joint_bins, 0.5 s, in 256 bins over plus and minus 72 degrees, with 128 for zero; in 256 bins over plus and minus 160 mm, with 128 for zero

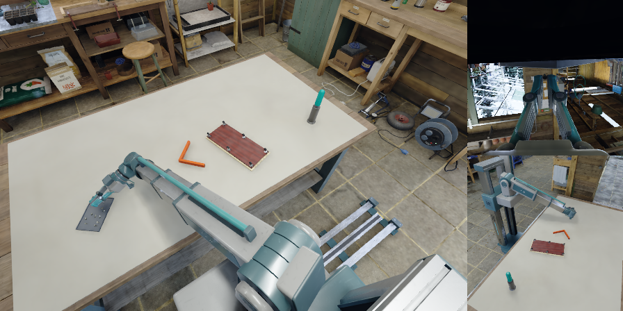R joints -15 67 147 144 73 -78 69, 679 389 39, -17 92 -34, -98 -18 0, 6. Torso joints 680. Base. Camera 18 130 902, 51 -33 -79, -54 -84 0

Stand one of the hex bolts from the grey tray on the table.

129 132 117 118 120 129 135 0 128 128 128 128
